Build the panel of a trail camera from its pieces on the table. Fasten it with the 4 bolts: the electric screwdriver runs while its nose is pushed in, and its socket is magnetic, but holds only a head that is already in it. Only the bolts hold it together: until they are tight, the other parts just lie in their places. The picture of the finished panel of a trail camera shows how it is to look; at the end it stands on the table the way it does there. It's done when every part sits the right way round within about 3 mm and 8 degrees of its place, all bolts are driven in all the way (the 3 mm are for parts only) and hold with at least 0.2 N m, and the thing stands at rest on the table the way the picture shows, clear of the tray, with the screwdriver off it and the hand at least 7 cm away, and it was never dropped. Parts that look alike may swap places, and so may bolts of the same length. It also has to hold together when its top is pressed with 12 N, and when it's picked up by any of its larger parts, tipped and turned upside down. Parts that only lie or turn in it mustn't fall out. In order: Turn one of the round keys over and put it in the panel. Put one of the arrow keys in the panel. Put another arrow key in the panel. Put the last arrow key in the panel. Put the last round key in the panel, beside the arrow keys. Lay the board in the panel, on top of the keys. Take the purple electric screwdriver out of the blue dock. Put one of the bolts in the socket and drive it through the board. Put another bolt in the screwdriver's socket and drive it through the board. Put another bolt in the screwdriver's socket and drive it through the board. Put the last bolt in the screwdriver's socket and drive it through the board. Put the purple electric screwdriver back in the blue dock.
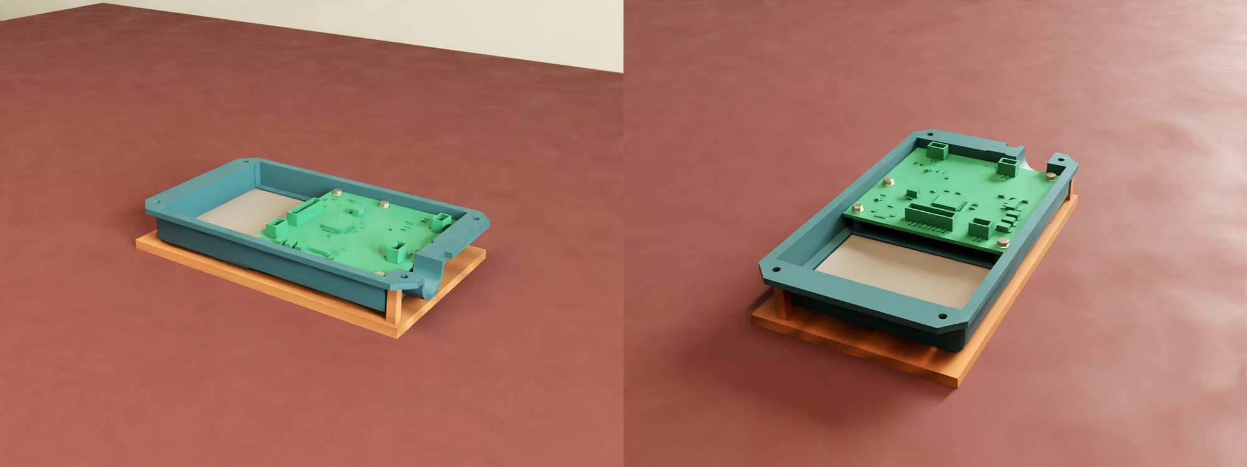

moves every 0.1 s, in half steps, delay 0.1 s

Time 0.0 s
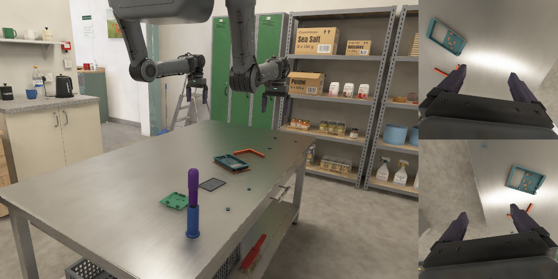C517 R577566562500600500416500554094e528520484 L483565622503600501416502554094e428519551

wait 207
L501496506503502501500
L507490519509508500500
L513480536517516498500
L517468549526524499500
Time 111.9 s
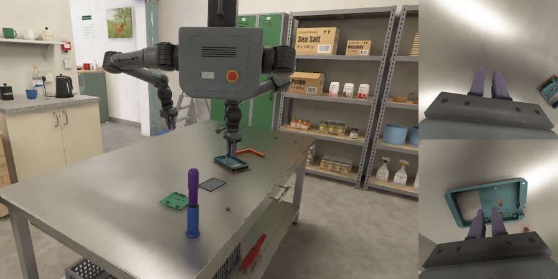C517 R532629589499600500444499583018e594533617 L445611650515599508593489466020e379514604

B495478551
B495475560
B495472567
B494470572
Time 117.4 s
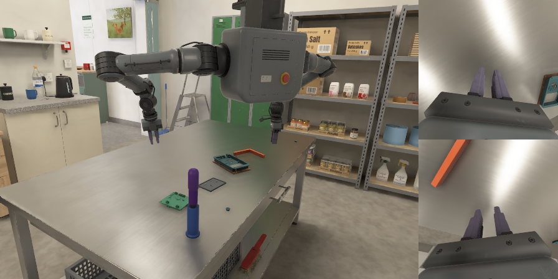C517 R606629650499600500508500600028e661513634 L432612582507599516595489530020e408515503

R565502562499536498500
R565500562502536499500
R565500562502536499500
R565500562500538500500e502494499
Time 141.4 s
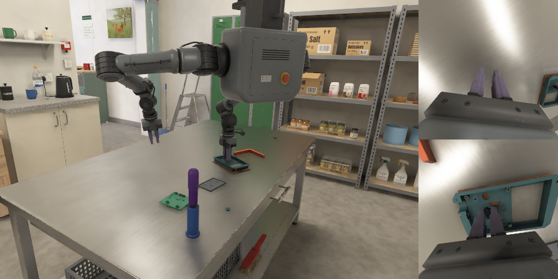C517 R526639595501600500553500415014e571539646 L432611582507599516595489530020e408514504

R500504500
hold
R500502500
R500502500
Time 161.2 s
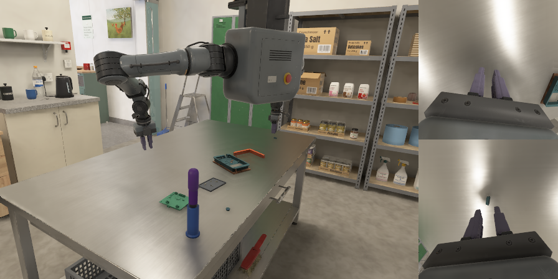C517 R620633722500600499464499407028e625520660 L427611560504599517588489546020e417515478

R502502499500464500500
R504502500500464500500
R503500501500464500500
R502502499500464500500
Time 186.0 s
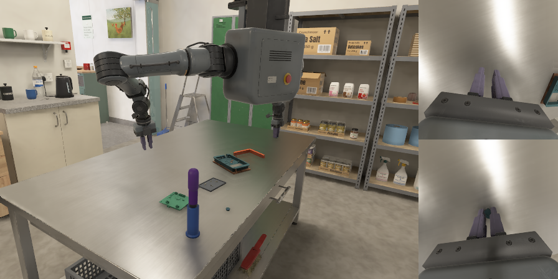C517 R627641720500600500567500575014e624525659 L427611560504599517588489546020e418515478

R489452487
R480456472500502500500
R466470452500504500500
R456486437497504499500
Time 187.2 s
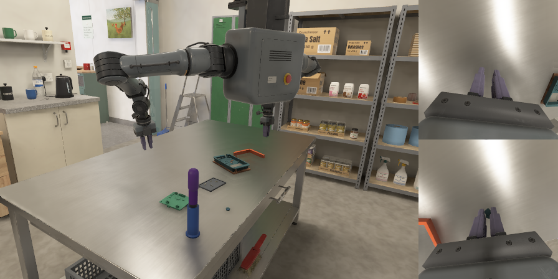C517 R598629681501600501573499569014e645513650 L427611560504599517588489546020e418515478

R443502419498506501500
R441504420498506501500e475504517
R439502421500506500500
R437500421500506500500
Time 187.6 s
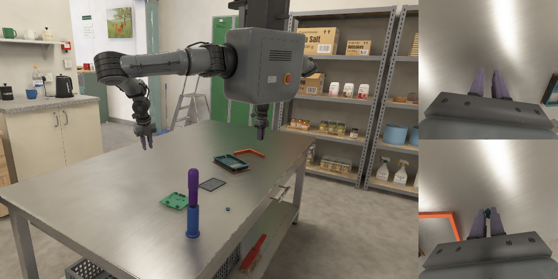C517 R585630663501600501576499565014e642514652 L427611560504599517588489546020e417515478

R440500418498504501500
R442500417498504501500e445514529
R440500418500506500500 Le500502500
R441498420500506500500e426520527
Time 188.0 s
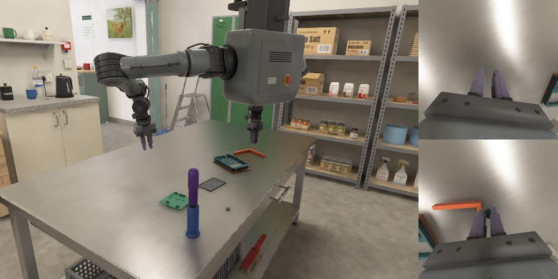C517 R572630645501600501579499562014e632517657 L427612560504599516588489546020e418516478

R438500419498506501500
R440504418498506501500
R438500419500504500500
R438500419500504500500
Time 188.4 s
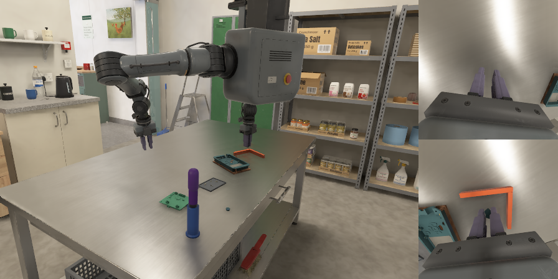C517 R558630627500600500581499558014e614523663 L427612560504599516588489546020e417515478

R438500419500506500500e383530501
R443500419499506498500
R445504422499506498500
R444508427500506500500
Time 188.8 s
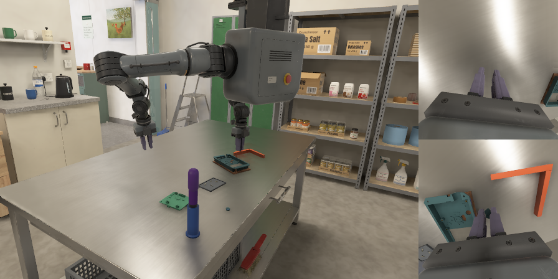C517 R545630609501600500583499555014e588530663 L427611560504599517588489546020e417515478

R453512436
R462514449500502500500
R474514466
R484514481
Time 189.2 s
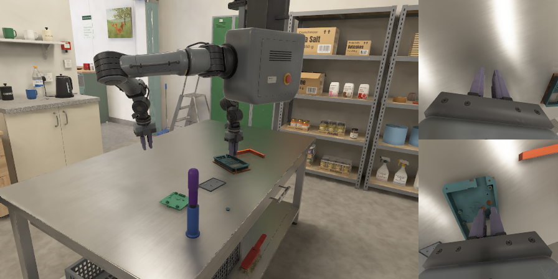C517 R535633595501600501585499553014e569537657 L427611560504599516588489546020e417515478

R494508492
R499502498
hold
hold
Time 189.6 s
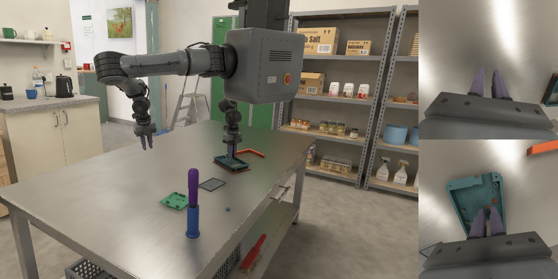C517 R534634594501600501585499553014e566539654 L427611560504599517588489546020e417515478

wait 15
R500504500501502502500
R500508500
R500510500
R500510500
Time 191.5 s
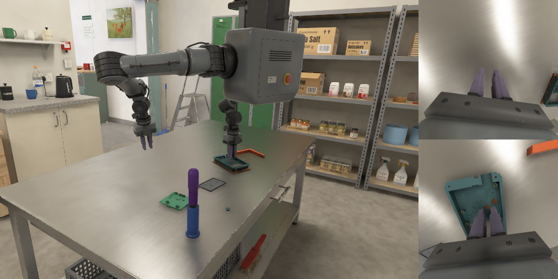C517 R534635594500600501585499552014e566540654 L427611560504599517588489546020e417515478

R500510500
R500510500
R500508500
R500508500
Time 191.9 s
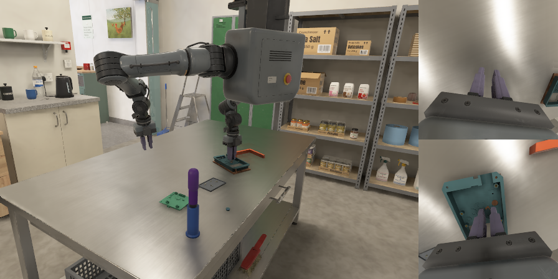C517 R534637594500600501585499552014e567541654 L427611560504599517588489546020e417515478

R500508500
R500508500
R500506500
R500504500
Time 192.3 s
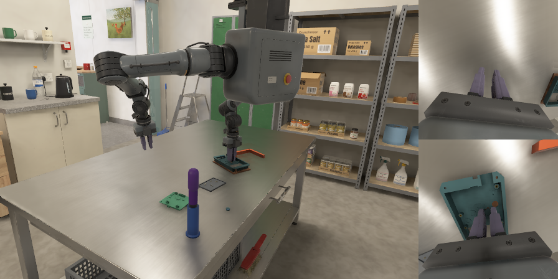C517 R534639594500600501585499552014e567542654 L427611560504599517588489546020e417515478

hold
R500502500
R500504500
hold
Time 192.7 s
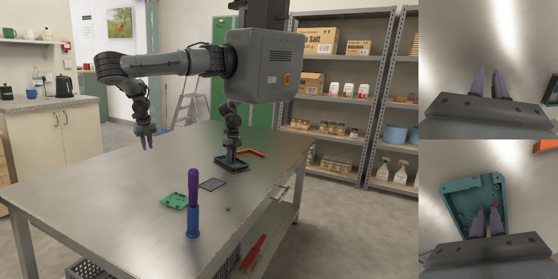C517 R534640594500600501585499552014e567543654 L427611560504599517588489546020e417515478

R500504500
hold
R500504500
R500500500
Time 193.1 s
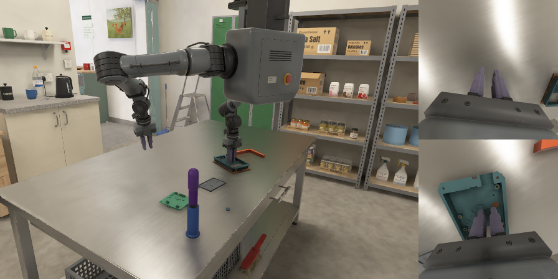C517 R534640594500600501585500552014e567543653 L427611560504599517588489546020e417515478

hold
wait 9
R501500497
hold
R500502500
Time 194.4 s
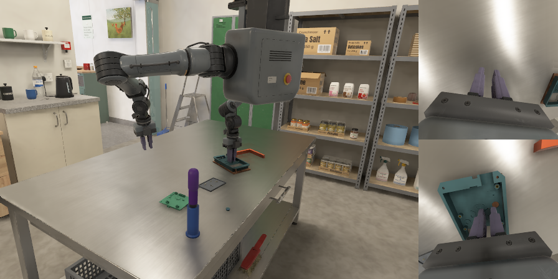C517 R534640593500600501585499552014e567543653 L427611560504599517588489546020e417515478

R500504500
R500504500
R500504500
R500506500
R500500500
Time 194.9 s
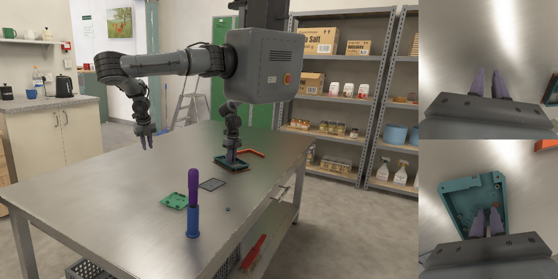C517 R534640594500600501585500552014e567543653 L427611560504599517588489546020e417515478

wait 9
R500500500500500500504
hold
hold
R500498500
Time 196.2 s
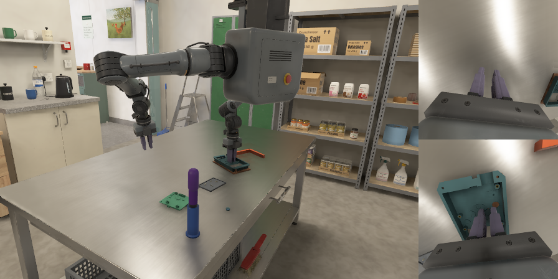C517 R534640594500600501585500552014e567543653 L427611560504599517588489546020e417515478

R500494500
R500488500
R501490502
R500496500
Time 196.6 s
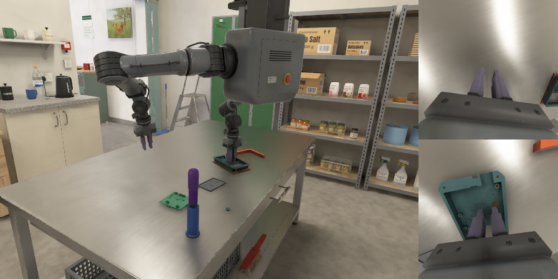C517 R534639594500600501585500552018e567542654 L427611560504599517588489546020e417515478

hold
hold
hold
hold
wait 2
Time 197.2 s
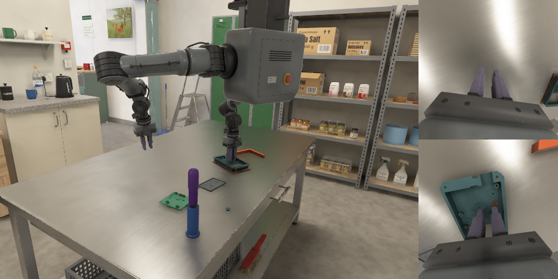C517 R534639594500600501585500552018e567542654 L427611560504599517588489546020e417515478

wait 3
R500500500500500500497
R500498500
R500496500
hold
R498498501
R500498500499500498497
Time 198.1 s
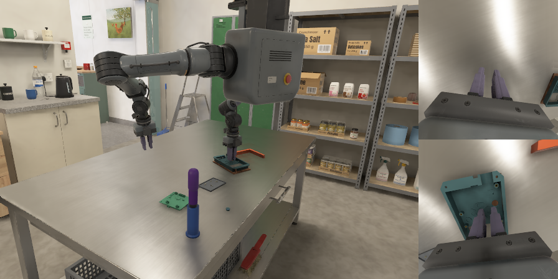C517 R534638594500600501585500552015e567542654 L427611560504599517588489546020e417515478

hold
R498500501500500500497
hold
R500500500500500500497
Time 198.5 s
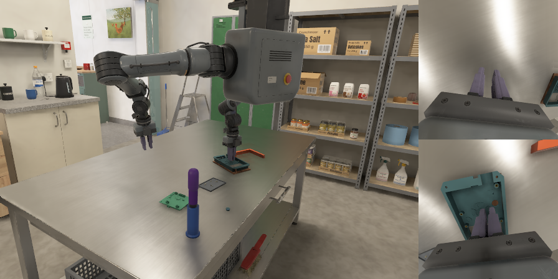C517 R534638594501600501585499552008e567542654 L427611560504599517588489546020e417515478

hold
hold
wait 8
R500504500
R500506500
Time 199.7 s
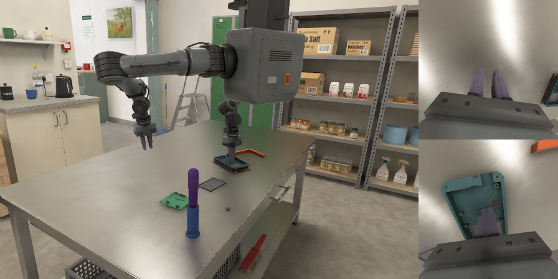C517 R534638594501600500585499552000e567542654 L427611560504599517588489546020e417515478

R500504500
R500502500
R500504500
hold
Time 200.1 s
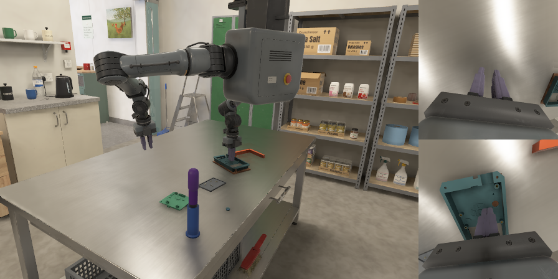C517 R534639594501600501585499552000e567542654 L427611560504599517588489546020e417515478

R500502500
R500502500
R500504500
hold
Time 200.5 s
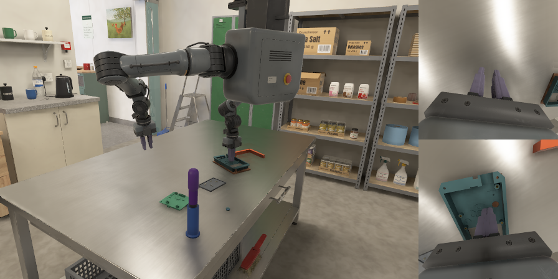C517 R533639594501600500585499552000e567543653 L427611560504599517588489546020e417515478

R500502500
R500502500
R500504500
hold
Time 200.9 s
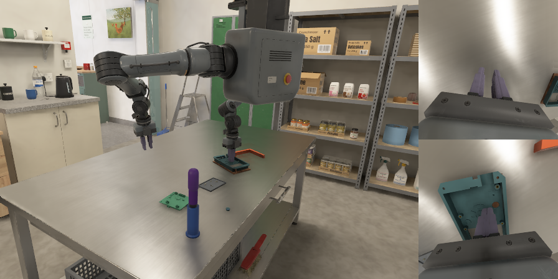C517 R533640594501600500585499552000e567543653 L427611560504599517588489546020e417515478

R500502500
R500502500
R500504500
hold
R500500500
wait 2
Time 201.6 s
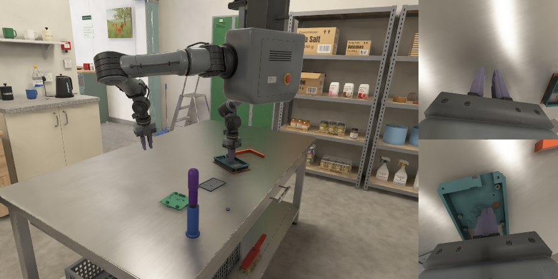C517 R533640594501600500585499552000e567543653 L427611560504599517588489546020e417515478

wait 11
R500496500
R500492500
R500482500
R500472500e490478507
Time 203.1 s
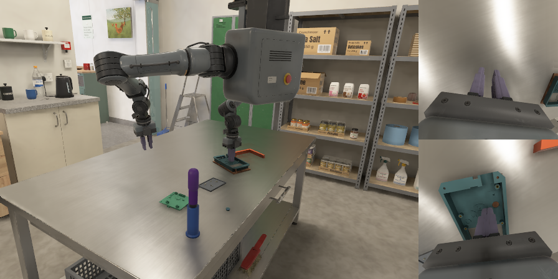C517 R533639594501600501585499552000e567543653 L427611560504599517588489546020e417515478

R500466500e479462508
R500464500e478458509
R500468500
R500478500e488476503
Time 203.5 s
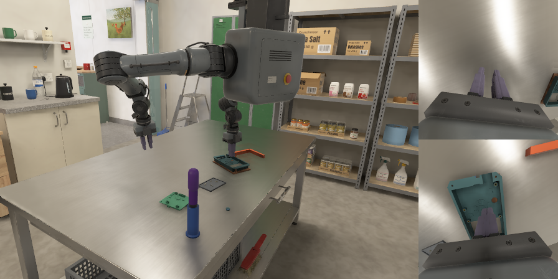C517 R533632594500600501585499552000e563536655 L427611560504599517588489546020e417515478

R500488500
hold
hold
hold
hold
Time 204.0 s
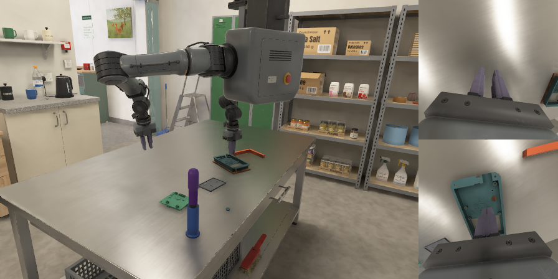C517 R533629594501600501585499552000e562533656 L427611560504599517588489546020e417515478

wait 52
B496503502
B489508507
B481514513
B473519518
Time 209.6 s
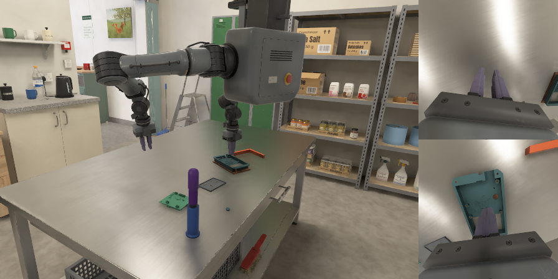C517 R533629590501600501585499553000e561533653 L427611555504599517587488548020e418515474

B465524523
B459528527
R502500495 B454532530
B450535532
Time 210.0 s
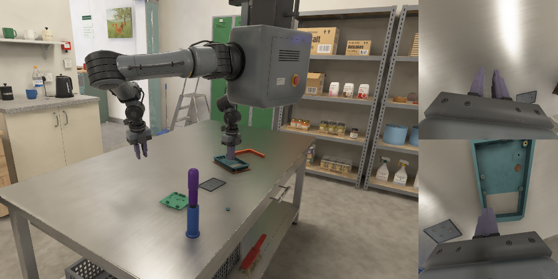C517 R530629569501600501580499559000e554533636 L427611526503599517583489554020e424515448

B447536534
B446537535
B446537535
B447536534
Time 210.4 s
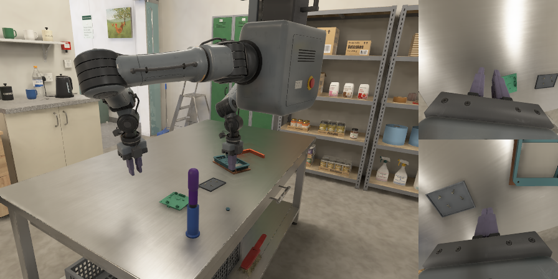C517 R529629537501600501574499568000e546533607 L431611483501599517577489563020e436515406

B449534533
B453532531
B458529528
B464525523
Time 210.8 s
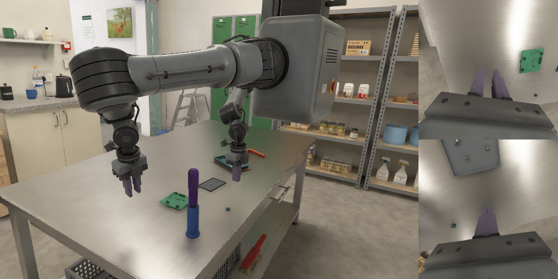C517 R531629508501600501567499575000e541533579 L439611445499599517571489570020e452515368

B472520519
B480515514
B487509509
hold
